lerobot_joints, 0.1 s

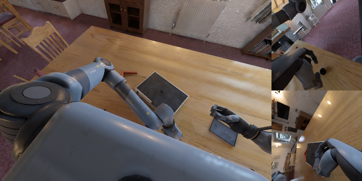R joints -32 39 24 120 116 -74 45, 363 -289 193, -8 100 5, 81 9 -58, 0, tips 17 39 108, 24 50 109, 6 44 72, -13 41 64. L joints 56 25 -101 122 44 -42 3, 191 -151 41, -1 -3 -100, 41 91 -3, 16, tips 17 -24 108, 26 -69 109, 6 -44 75, -13 -41 66. Torso joints 673. Base. Head 21 62. Camera 110 23 648, 44 17 -88, 36 -93 0
{"right_j1.pos": -31.8, "right_j2.pos": 39.2, "right_j3.pos": 24.1, "right_j4.pos": 119.7, "right_j5.pos": 116.0, "right_j6.pos": -73.7, "right_j7.pos": 44.7, "right_grip.pos": 0, "right_thumb_x.pos": 17.5, "right_thumb_y.pos": 39.4, "right_thumb_z.pos": 107.7, "right_index_x.pos": 24.2, "right_index_y.pos": 50.4, "right_index_z.pos": 109.0, "right_middle_x.pos": 5.6, "right_middle_y.pos": 43.7, "right_middle_z.pos": 72.2, "right_ring_x.pos": -13.2, "right_ring_y.pos": 40.8, "right_ring_z.pos": 64.2, "left_j1.pos": 56.0, "left_j2.pos": 24.7, "left_j3.pos": -101.1, "left_j4.pos": 122.2, "left_j5.pos": 43.6, "left_j6.pos": -41.5, "left_j7.pos": 3.3, "left_grip.pos": 17, "left_thumb_x.pos": 17.0, "left_thumb_y.pos": -23.8, "left_thumb_z.pos": 107.8, "left_index_x.pos": 26.0, "left_index_y.pos": -68.8, "left_index_z.pos": 109.0, "left_middle_x.pos": 5.6, "left_middle_y.pos": -44.2, "left_middle_z.pos": 75.0, "left_ring_x.pos": -13.2, "left_ring_y.pos": -40.7, "left_ring_z.pos": 66.1, "t1.pos": 672.9, "forward.pos": 0.0, "left.pos": 0.0, "turn_left.pos": 0.0, "pan.pos": 21.0, "tilt.pos": 62.2}

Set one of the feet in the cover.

{"right_j1.pos": -31.8, "right_j2.pos": 39.2, "right_j3.pos": 24.1, "right_j4.pos": 119.7, "right_j5.pos": 116.0, "right_j6.pos": -73.7, "right_j7.pos": 44.8, "right_grip.pos": 0, "right_thumb_x.pos": 17.8, "right_thumb_y.pos": 40.7, "right_thumb_z.pos": 107.4, "right_index_x.pos": 24.3, "right_index_y.pos": 49.3, "right_index_z.pos": 108.0, "right_middle_x.pos": 5.6, "right_middle_y.pos": 43.7, "right_middle_z.pos": 71.6, "right_ring_x.pos": -13.2, "right_ring_y.pos": 40.8, "right_ring_z.pos": 64.3, "left_j1.pos": 55.2, "left_j2.pos": 24.2, "left_j3.pos": -101.8, "left_j4.pos": 120.7, "left_j5.pos": 43.1, "left_j6.pos": -40.6, "left_j7.pos": 2.7, "left_grip.pos": 17, "left_thumb_x.pos": 17.0, "left_thumb_y.pos": -23.8, "left_thumb_z.pos": 108.6, "left_index_x.pos": 26.3, "left_index_y.pos": -68.8, "left_index_z.pos": 109.0, "left_middle_x.pos": 5.6, "left_middle_y.pos": -44.2, "left_middle_z.pos": 74.5, "left_ring_x.pos": -13.2, "left_ring_y.pos": -40.7, "left_ring_z.pos": 65.6, "t1.pos": 672.8, "forward.pos": 0.0, "left.pos": 0.0, "turn_left.pos": 0.0, "pan.pos": 21.0, "tilt.pos": 62.2}
